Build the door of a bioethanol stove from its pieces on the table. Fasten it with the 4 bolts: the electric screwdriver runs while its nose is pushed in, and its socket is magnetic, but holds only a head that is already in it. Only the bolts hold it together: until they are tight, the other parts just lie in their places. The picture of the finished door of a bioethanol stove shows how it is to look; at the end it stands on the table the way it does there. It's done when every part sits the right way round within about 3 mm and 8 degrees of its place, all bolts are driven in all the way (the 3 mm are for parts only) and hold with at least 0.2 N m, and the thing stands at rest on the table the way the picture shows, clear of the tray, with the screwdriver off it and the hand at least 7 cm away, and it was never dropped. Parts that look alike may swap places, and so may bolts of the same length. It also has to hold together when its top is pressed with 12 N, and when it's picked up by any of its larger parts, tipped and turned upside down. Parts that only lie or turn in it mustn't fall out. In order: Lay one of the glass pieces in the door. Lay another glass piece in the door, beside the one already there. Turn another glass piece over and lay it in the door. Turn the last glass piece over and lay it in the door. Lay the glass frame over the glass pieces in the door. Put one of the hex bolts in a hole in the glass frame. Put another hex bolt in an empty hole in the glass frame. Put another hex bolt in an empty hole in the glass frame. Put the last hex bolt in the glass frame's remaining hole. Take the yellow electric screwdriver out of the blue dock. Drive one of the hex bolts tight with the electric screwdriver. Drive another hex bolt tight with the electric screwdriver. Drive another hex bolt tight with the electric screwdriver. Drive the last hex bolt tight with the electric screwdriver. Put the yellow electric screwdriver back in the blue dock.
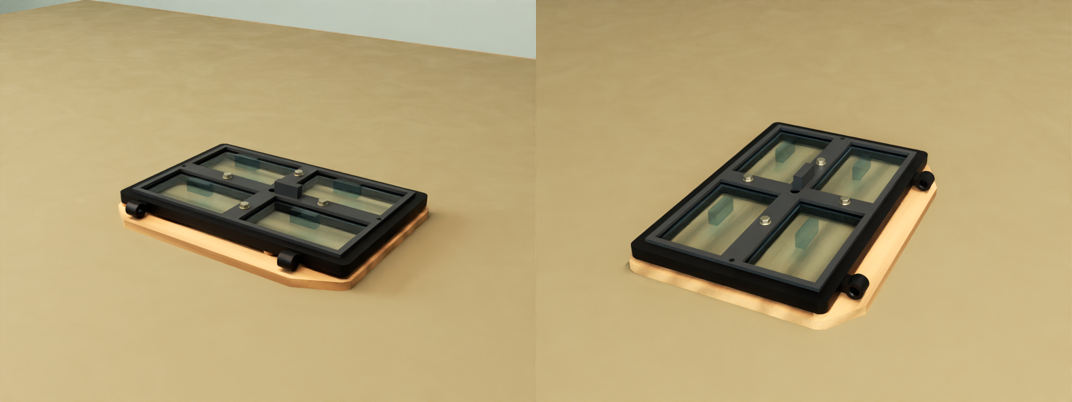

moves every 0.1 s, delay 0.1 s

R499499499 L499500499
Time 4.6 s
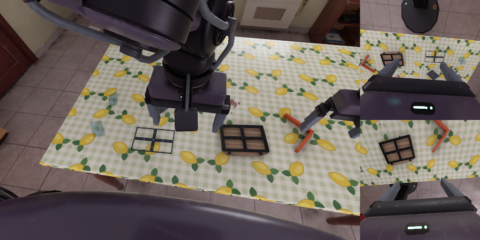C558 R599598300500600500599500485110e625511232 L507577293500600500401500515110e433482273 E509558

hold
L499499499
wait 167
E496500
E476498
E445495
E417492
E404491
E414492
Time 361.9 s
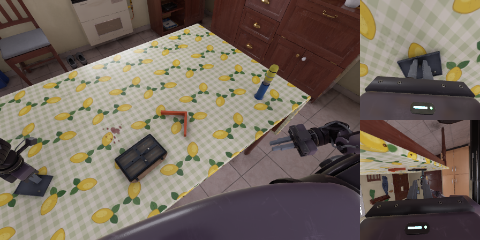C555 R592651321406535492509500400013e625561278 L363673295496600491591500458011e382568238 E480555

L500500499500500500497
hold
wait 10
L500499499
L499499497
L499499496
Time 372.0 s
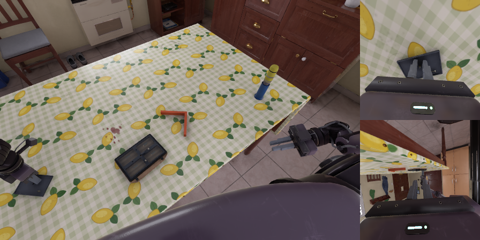C555 R592651321406535492509500400013e625561278 L363673294496600491590500456013e382568238 E480555

L500500499500500500496
hold
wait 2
L500500498500500500497
hold
hold
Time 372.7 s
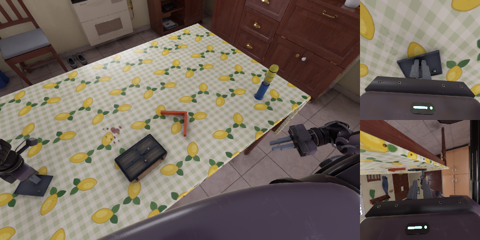C555 R592651321406534492509500400013e625561278 L363673294496600491590500456006e382568238 E480555

L499500499
hold
hold
L500500499
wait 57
L500498499
L500495499
L502490499501500499500
L507485500502501498500
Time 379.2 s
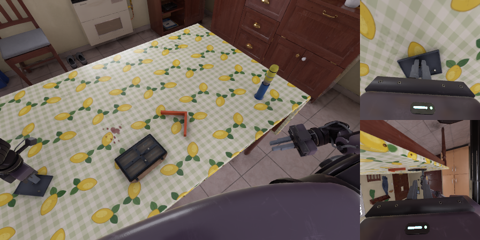C555 R593651321406535492509500400013e625561278 L364670294496600492590500456006e381567236 E480555

L517483502503503495500
L526484504505504493500
L536485507507506490500
L544487508509507488500
L547489508510507487500e496496486
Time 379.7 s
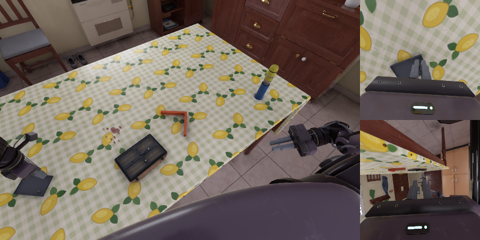C555 R592651321406534492509500400013e625561278 L380662298511599503585492447006e378564228 E480555

L548491507510507487500
L549491509511508487500
L549492510512508487500
L549493510512507488500
L550495510512507488500
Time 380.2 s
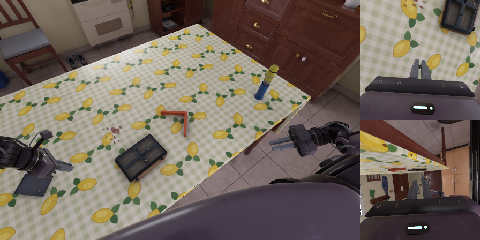C555 R592652321406534492509500400013e625561278 L407658303535592519574486434006e377564222 E480555

L550496510513507488500
L550496509514507488500
L549497508514506488500
L549498507514506488500
L548500508515506489500
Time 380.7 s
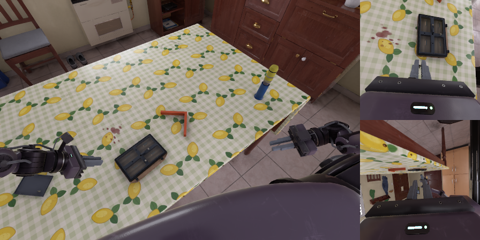C555 R592651321406534492509500400013e625561278 L434656309556575534561489422006e378570219 E480555

L547502509515505490500
L543505507513504491500
L536509505511504492500e508517510
L525513504508503495500
L515514502506501497500
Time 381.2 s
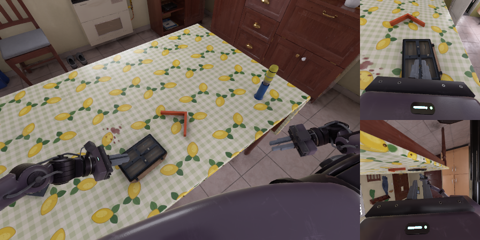C555 R592652321406534492509500400013e625561278 L456660313570557544554499416006e382579223 E480555

L507512500503500498500
L501508499
L499503500
hold
hold
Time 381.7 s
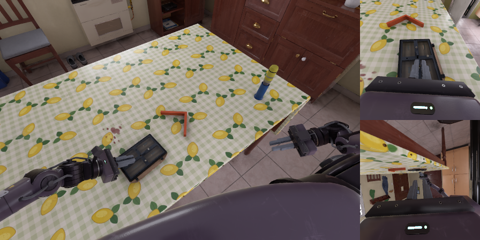C555 R592652321406535492509500400013e625561278 L457664314571555545554500416006e383582224 E480555

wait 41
L500500498
L499502498
L499504498
L499504499
L499503499
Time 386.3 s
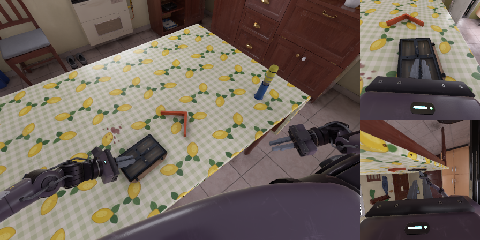C555 R592652321406534492509500400013e625561278 L457665313571555545554500416006e383582224 E480555

L499501500
L499500500
L500500499
L501500498
hold
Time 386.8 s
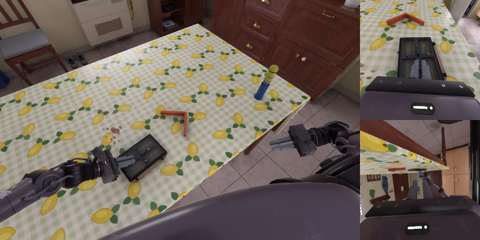C555 R592652321406534492509500400013e625561278 L457666313571555545554500416006e384583225 E480555

L501499498
L501499499
L500500500
hold
L500501500
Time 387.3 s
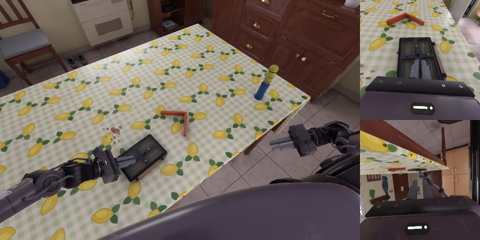C555 R592652321406535492509500400013e625561278 L457666314570555545554500416006e384583225 E480555

L500501499
L500501499
hold
hold
hold
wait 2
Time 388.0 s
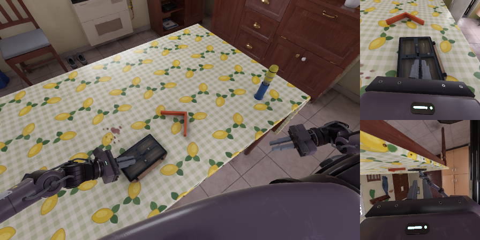C555 R592652321406534492509500400013e625561278 L457667314570555545554500416006e384583225 E480555

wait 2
L500500500
L500501501
hold
L500501501
L500502500
L501502499
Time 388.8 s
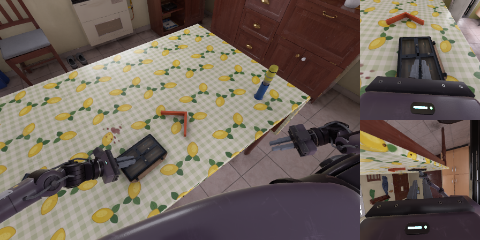C555 R592652322406535492509500400013e625561278 L457667314571555545554500416006e384583226 E480555

L501502498
hold
L501502499
L500502500
L500502501
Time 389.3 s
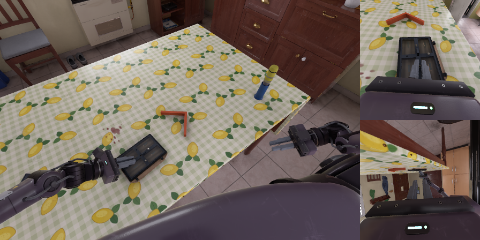C555 R592652322406534492509500400013e625561278 L457667314571555545554500416006e384583225 E480555

L500502501501500499500
L500503500502500497500
L500503498503500496500
L500503498503500495500
L500503498503500494500
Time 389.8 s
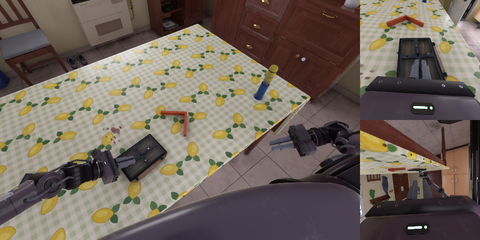C555 R592652322406535492509500400013e625561278 L457667314573549547553501415006e385584224 E480555

L499502498504500493500
L499502498504500493500
L499503498504499494500
L499503498503499495500
hold
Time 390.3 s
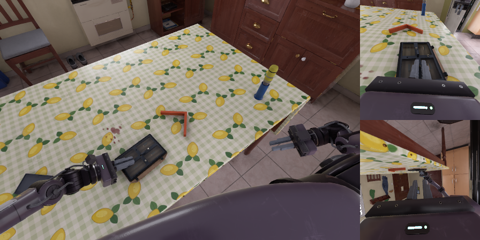C555 R592652322406534492509500400013e625561278 L456666313579535551554500416006e386588223 E480555

L499503499500500500500
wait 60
L499502499
L499501498499500501507
hold
hold
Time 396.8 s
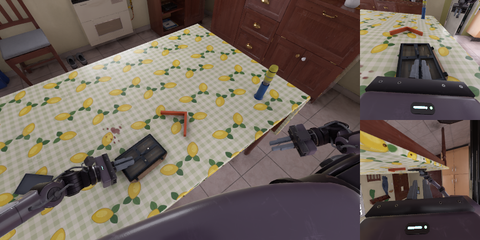C555 R592652321406534492509500400013e625561278 L456666313579534551554500416006e386588222 E480555

L499501498500500500500
hold
hold
hold
hold
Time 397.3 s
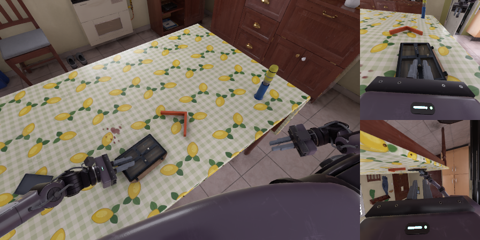C555 R592652321406534492509500400013e625561278 L456667313579534550554500416013e386588222 E480555

L500498499
L500497499
L499494500
L499490499
L499488499498499499500
L495487498492497497500
